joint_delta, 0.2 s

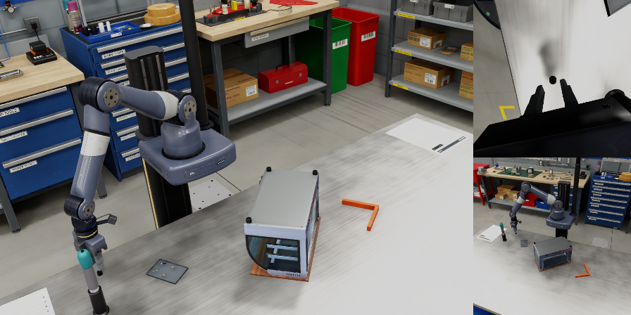R joints 66 66 79 0 36 9, 256 -450 46, -1 0 -100, 96 27 -1, 34. Torso joints 590. Base. Camera 1556 -666 1088, -75 44 -50, 55 83 -9

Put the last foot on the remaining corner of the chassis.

R502510495502497499500 B500500500
